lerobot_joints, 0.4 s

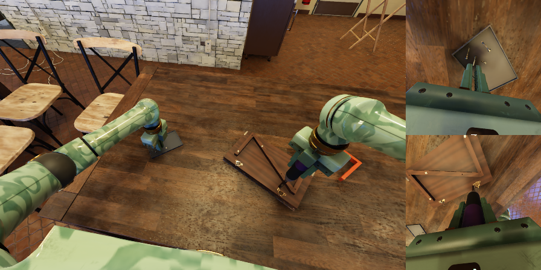R joints 64 52 -69 123 112 -118 -29, 386 -220 959, 0 1 -100, -71 -70 0, 33. L joints 42 31 -47 78 80 -106 -37, 494 260 791, -1 0 -100, 98 -19 -1, 7. Torso joints 366. Base. Camera 130 12 1395, 60 10 -79, 16 -99 0
{"right_j1.pos": 64.3, "right_j2.pos": 52.3, "right_j3.pos": -68.7, "right_j4.pos": 122.7, "right_j5.pos": 111.9, "right_j6.pos": -118.4, "right_j7.pos": -28.8, "right_grip.pos": 30, "left_j1.pos": 41.9, "left_j2.pos": 31.1, "left_j3.pos": -46.7, "left_j4.pos": 77.5, "left_j5.pos": 79.5, "left_j6.pos": -105.8, "left_j7.pos": -37.4, "left_grip.pos": 7, "t1.pos": 365.9, "forward.pos": 0.0, "left.pos": 0.0, "turn_left.pos": 0.0}

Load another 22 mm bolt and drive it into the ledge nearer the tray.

{"right_j1.pos": 62.9, "right_j2.pos": 52.9, "right_j3.pos": -68.3, "right_j4.pos": 122.4, "right_j5.pos": 110.4, "right_j6.pos": -117.4, "right_j7.pos": -30.3, "right_grip.pos": 20, "left_j1.pos": 41.9, "left_j2.pos": 31.2, "left_j3.pos": -46.7, "left_j4.pos": 77.5, "left_j5.pos": 79.5, "left_j6.pos": -105.7, "left_j7.pos": -37.4, "left_grip.pos": 8, "t1.pos": 366.0, "forward.pos": 0.0, "left.pos": 0.1, "turn_left.pos": 0.0}
